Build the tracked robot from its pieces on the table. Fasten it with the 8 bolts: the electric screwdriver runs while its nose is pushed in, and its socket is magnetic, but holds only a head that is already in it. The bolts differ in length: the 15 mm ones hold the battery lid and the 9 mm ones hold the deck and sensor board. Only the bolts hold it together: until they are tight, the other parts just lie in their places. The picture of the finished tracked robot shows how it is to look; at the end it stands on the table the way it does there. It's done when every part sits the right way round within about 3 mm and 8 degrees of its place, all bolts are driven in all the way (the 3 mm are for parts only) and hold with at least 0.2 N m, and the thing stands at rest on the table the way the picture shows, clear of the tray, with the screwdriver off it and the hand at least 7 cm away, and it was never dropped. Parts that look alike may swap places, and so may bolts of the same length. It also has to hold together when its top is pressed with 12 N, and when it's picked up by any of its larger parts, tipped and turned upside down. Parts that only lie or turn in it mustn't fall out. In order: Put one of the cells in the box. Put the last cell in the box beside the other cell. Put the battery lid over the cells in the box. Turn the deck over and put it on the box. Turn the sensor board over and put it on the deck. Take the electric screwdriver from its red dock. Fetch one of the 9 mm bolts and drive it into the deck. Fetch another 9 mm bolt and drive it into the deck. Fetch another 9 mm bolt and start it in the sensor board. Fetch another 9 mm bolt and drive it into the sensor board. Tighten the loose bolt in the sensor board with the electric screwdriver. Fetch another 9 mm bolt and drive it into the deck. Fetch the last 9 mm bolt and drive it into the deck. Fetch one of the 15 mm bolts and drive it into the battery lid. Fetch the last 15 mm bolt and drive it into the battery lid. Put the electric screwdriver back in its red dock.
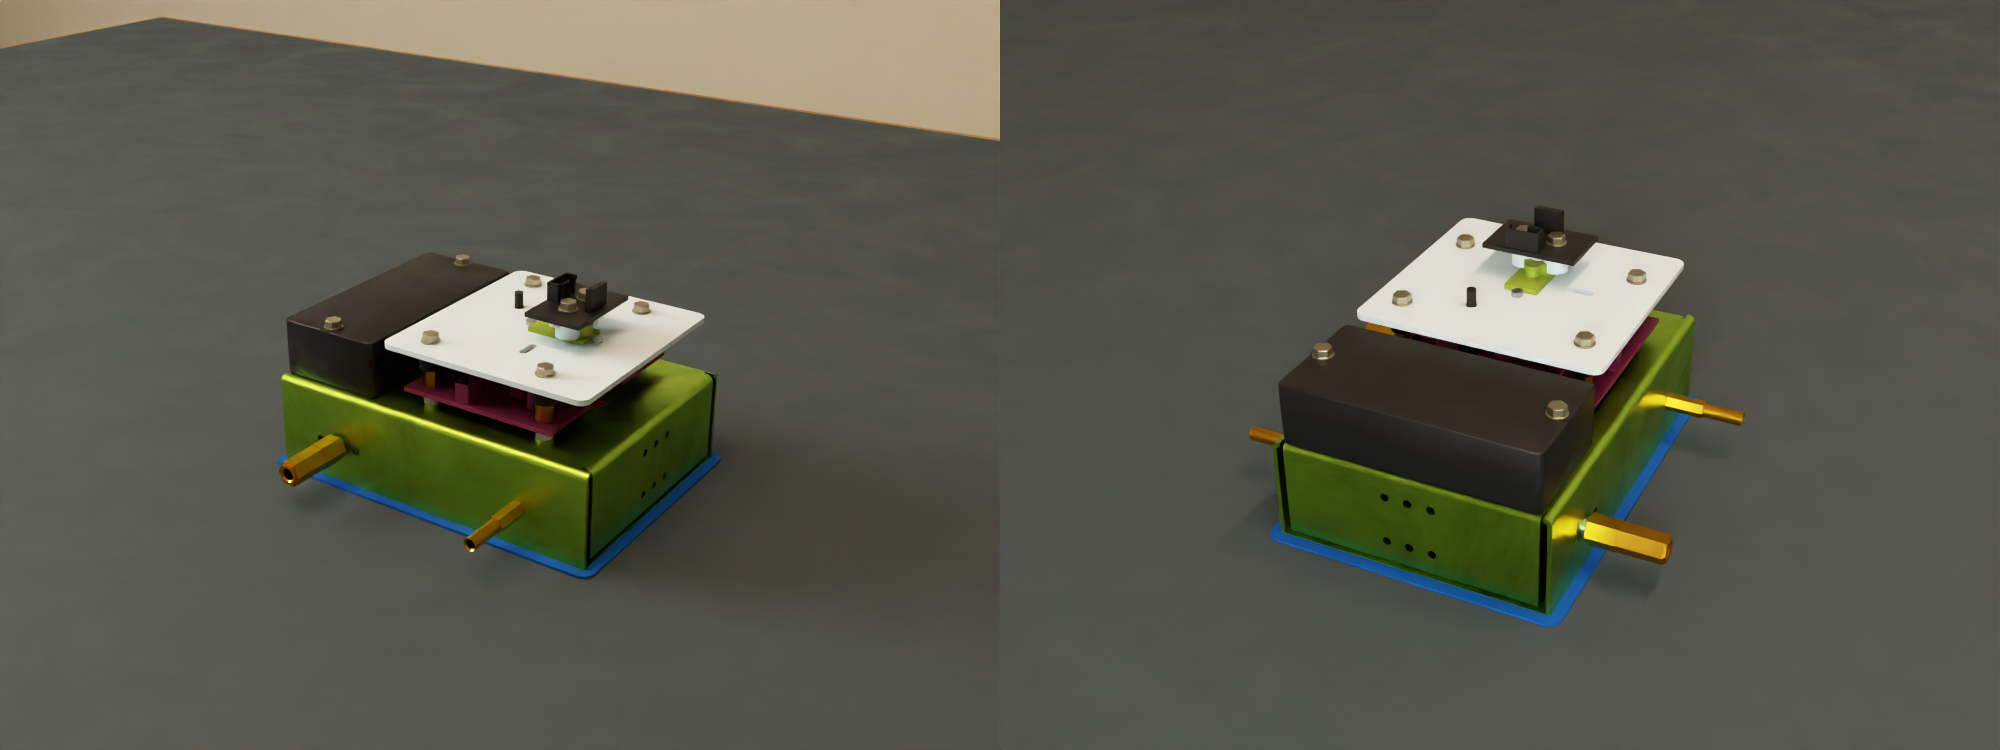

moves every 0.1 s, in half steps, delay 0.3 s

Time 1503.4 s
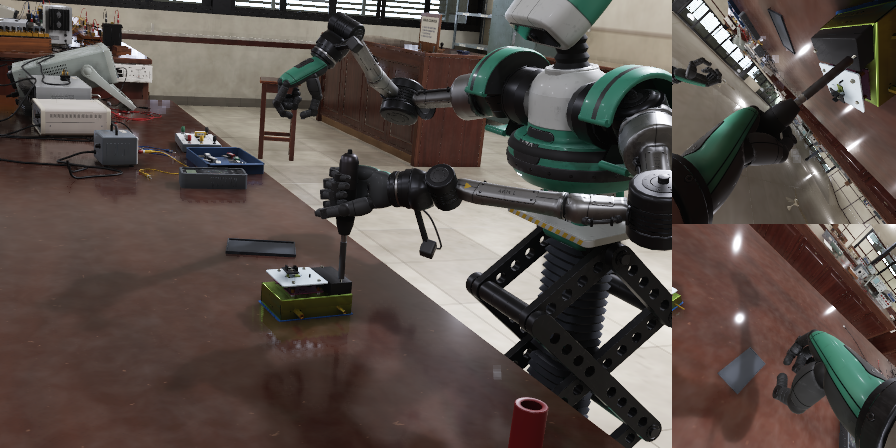C515 R488568695500600500407500465006t518532607i518562608m507543575r490540566l479539559e550562767 L501587592405511472526485405000t535436603i520461566m505462566r491466562l478468559e628568547

L499498501m499493493
L497498500
hold
L500498500
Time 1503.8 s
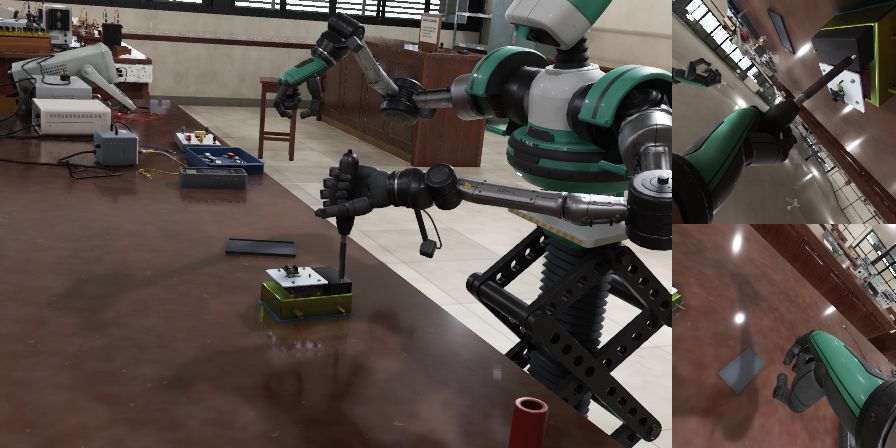C515 R488568695500600500407500465006t518532607i518562608m507543575r490540566l479539559e550562767 L501587593405511472526484405000t535436603i520461566m505462566r491466562l478468559e628568547

hold
Lr498492492
Lm500492494
hold
Le499492499
hold
Lr499492493
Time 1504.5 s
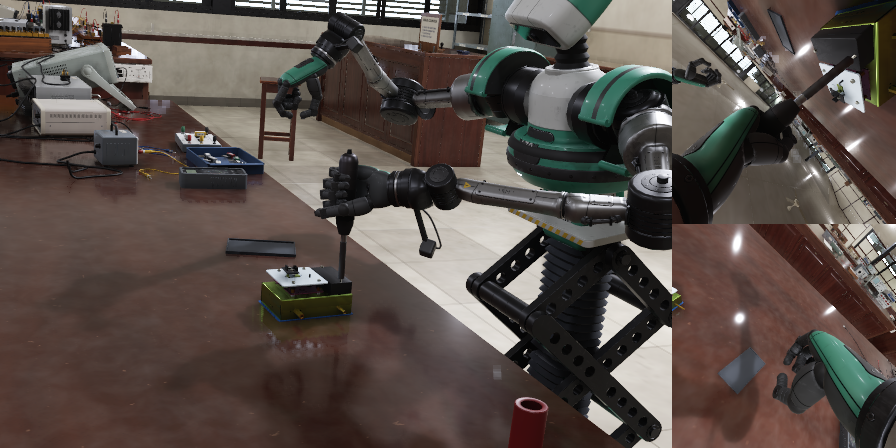C515 R488568695500600500407500465006t518532607i518562608m507543575r490540566l479539559e550562767 L501587593405511472526484405000t535436603i520461566m505463566r490467562l478468559e628568547

hold
hold
Li501494492
Lr500492493
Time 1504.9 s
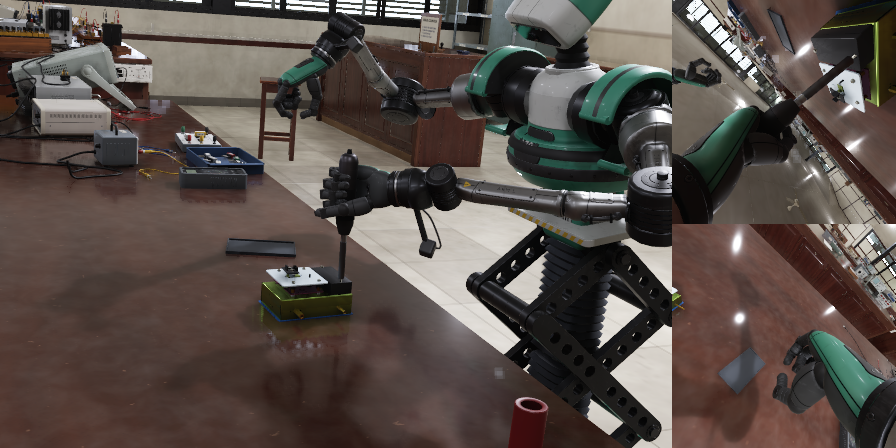C515 R488568695500600500407500465006t518532607i518562608m507543575r490540566l479539559e550561767 L501587593405511472526484405000t535436603i520461566m505462566r490467562l478468559e628567547

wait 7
Li500494492m500492493
hold
Lr499492492
Ll499491488
hold
hold
hold
hold
hold
Lm500492494l500490488
hold
hold
hold
hold
hold
Lr498492493
hold
L500502500
L500506500
L497508500r499492493
L497508500
hold
L497508500
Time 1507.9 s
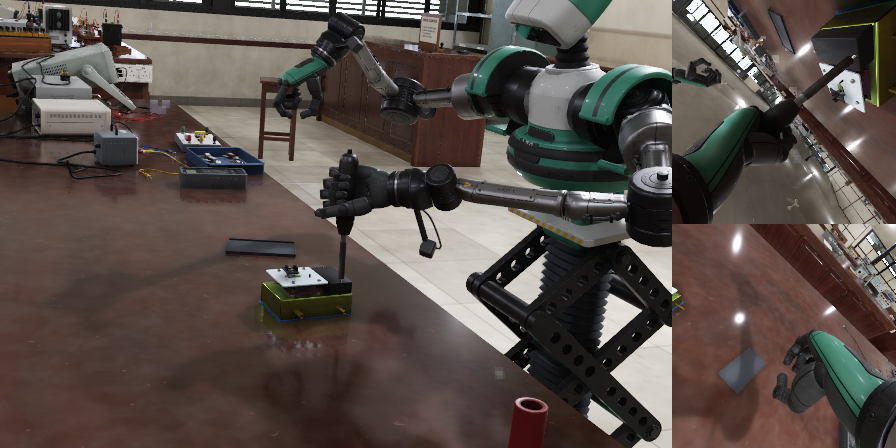C515 R488568695500600500407500465006t518532607i518562608m507543575r490540566l479539559e550561767 L501587593405511472526484405000t535436603i520461566m506462566r490467562l478468559e627567547

hold
Lr500492493
hold
L499508499
